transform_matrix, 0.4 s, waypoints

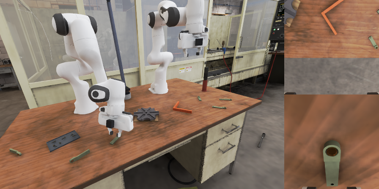R 539 -268 41, 17 -23 -96, 81 59 0, 34. L 550 247 399, 0 0 -100, 0 100 0, 80. Camera 1143 -393 473, -84 42 -35, 47 88 -6
right matrix: -0.565 0.808 0.167 0.539 0.776 0.589 -0.226 -0.268 -0.281 0.002 -0.960 0.041; gripper: 0.034
left matrix: -1.000 0.001 0.003 0.550 0.001 1.000 0.000 0.247 -0.003 0.000 -1.000 0.399; gripper: 0.080

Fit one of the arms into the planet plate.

right matrix: -0.572 0.802 0.172 0.541 0.770 0.597 -0.226 -0.271 -0.284 0.003 -0.959 0.016
